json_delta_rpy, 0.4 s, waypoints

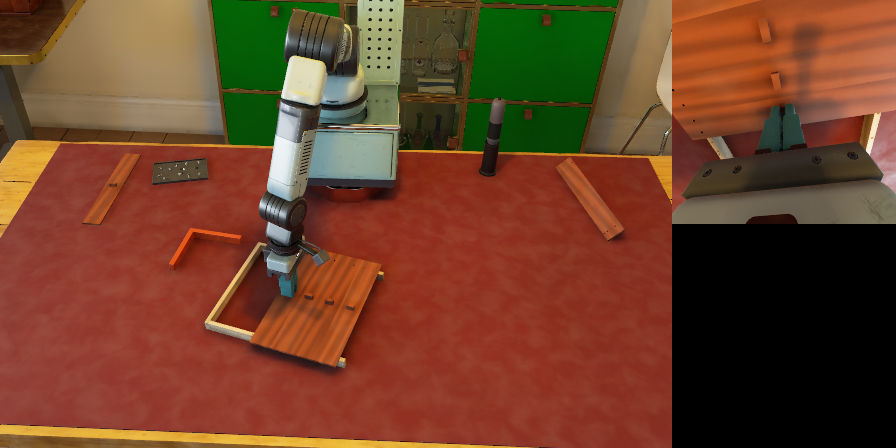R 448 -107 39, -1 0 -100, 96 -29 -1, 7. Camera 1525 58 1129, -77 -4 -64, -5 100 -1

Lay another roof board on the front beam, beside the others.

{"arm": {"position": {"x": -0.1, "y": 0.0, "z": -1.1}, "rotation": {"roll": 0.0, "pitch": 0.0, "yaw": -0.1}, "grip": 0.18}}
